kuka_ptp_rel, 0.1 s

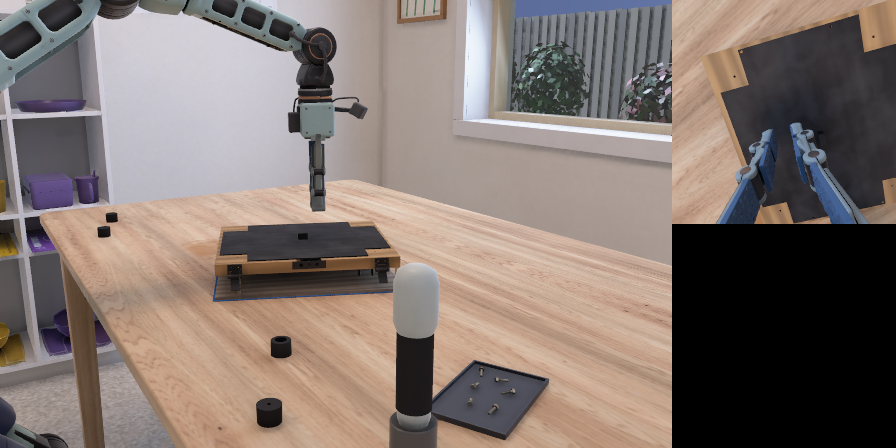R joints -8 50 -16 63 13 69 15, 662 -9 127, 1 0 -100, -39 -92 0, 20. Torso joints 280. Base. Camera 80 -1096 375, 48 84 -24, 87 -50 -1

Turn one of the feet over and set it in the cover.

PTP_REL {A1 -0.01, A2 -0.25, A3 -0.01, A4 0.34, A5 0.00, A6 -0.15, A7 -0.06}
SET_base({forward 20.1, left 12.4, turn_left 0.06})
